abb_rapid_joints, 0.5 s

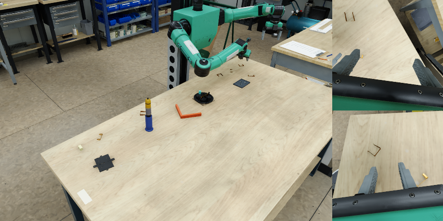R joints 71 20 -78 110 -95 61 -16, 446 134 117, -13 65 -75, 98 20 0, 44. L joints 100 61 -82 109 100 -104 6, 526 326 252, 0 0 -100, 70 71 0, 110. Torso joints 530. Base. Camera 1375 -1580 960, -59 56 -59, 69 73 0
T_ROB_R: MoveAbsJ [70.7,19.6,-77.7,110.3,-94.6,60.8,-16.0], vmax, fine, tool0;
T_ROB_R: g_MoveTo 43.5;
T_ROB_L: MoveAbsJ [100.1,60.6,-82.1,109.5,100.3,-103.8,5.8], vmax, fine, tool0;
T_ROB_L: g_MoveTo 110.0;
Set_torso [529.7];
Set_base [0.0,0.0,0.0];

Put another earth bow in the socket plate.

T_ROB_R: MoveAbsJ [61.2,9.5,-75.4,92.5,-73.7,67.0,-58.5], vmax, fine, tool0;
Set_base [0.0,0.2,0.0];
